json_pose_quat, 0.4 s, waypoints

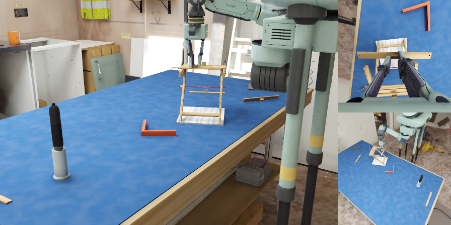R 589 -136 252, -1 1 -100, 94 35 0, 17. Base. Camera -184 1107 529, 56 -77 -32, -81 -59 -1
{"arm": {"position": [0.589, -0.136, 0.252], "rotation": [0.005, -0.572, -0.820, -0.002], "gripper": 0.017}, "base": [0.000, 0.000, 0.000]}

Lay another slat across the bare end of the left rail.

{"arm": {"position": [0.598, -0.191, 0.252], "rotation": [0.000, -0.531, -0.848, 0.000], "gripper": 0.011}, "base": [-0.001, -0.001, 0.000]}
